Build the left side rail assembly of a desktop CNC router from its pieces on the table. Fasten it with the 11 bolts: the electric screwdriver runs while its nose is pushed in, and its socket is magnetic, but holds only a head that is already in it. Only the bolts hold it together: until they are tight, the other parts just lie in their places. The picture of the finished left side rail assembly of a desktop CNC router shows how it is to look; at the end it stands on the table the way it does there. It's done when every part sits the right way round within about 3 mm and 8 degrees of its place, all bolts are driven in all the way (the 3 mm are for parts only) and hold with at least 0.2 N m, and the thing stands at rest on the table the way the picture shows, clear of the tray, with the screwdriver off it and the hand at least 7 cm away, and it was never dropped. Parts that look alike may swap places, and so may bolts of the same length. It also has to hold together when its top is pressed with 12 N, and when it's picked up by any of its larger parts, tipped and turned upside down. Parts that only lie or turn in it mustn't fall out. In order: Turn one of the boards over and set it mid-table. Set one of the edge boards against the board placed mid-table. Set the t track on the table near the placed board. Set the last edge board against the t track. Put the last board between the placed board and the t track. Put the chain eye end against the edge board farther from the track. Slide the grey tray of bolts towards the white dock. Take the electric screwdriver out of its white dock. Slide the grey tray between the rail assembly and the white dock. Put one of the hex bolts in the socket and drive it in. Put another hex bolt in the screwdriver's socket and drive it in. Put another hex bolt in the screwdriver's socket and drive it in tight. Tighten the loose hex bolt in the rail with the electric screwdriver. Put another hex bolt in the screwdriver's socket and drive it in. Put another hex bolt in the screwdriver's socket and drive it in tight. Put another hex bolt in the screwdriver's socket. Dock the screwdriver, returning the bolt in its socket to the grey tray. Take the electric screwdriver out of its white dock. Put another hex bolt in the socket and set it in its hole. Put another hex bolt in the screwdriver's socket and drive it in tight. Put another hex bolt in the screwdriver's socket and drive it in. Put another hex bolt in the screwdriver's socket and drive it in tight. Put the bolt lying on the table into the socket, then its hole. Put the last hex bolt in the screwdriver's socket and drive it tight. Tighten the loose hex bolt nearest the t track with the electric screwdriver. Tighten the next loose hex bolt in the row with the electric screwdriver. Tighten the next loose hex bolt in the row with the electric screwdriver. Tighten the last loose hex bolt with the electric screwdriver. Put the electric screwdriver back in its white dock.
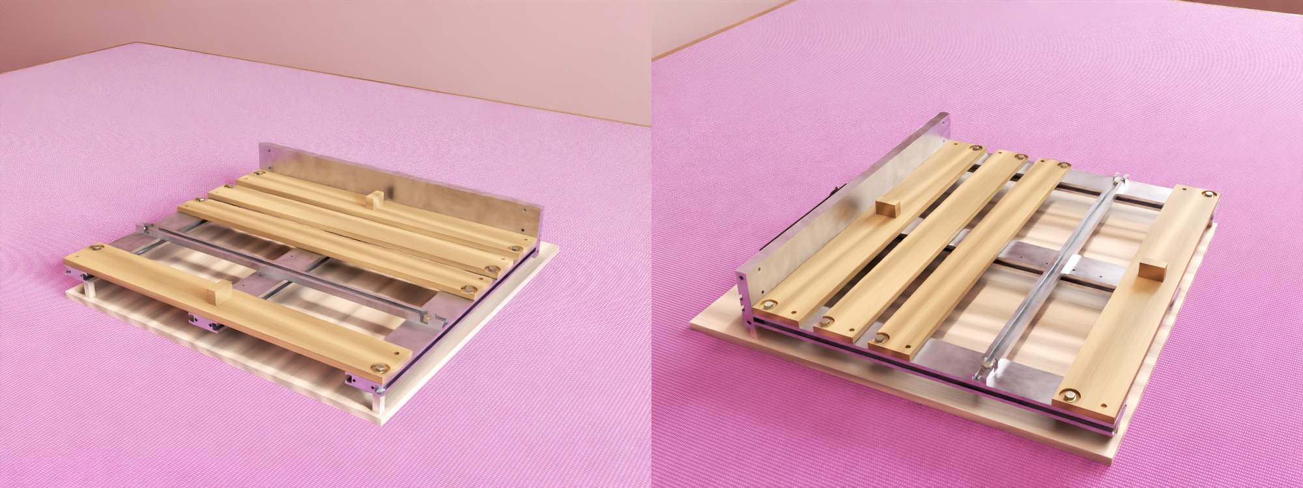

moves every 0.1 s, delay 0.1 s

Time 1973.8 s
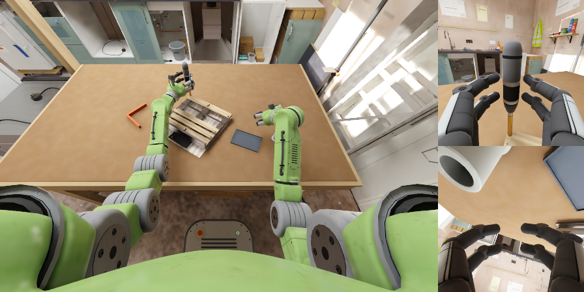C558 R558635383502565576408531476030t518477631i518523631m482523631r482477631e550617262 L454625436536499593593501464040t519528646i518473647m482472647r482528647e443618302 E500558

hold
hold
hold
hold
hold
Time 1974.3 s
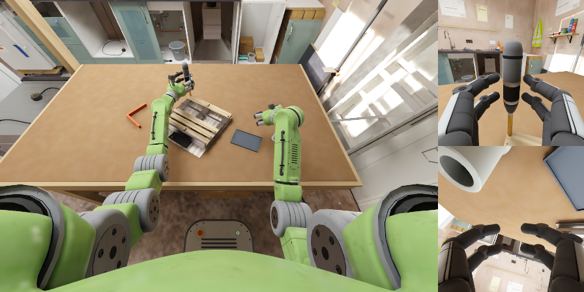C558 R558635383502565576408531476030t518477631i518523631m482523631r482477631e550617262 L454625436536499593593501464040t519528646i518473647m482472647r482528647e443618302 E500558

hold
hold
hold
hold
hold
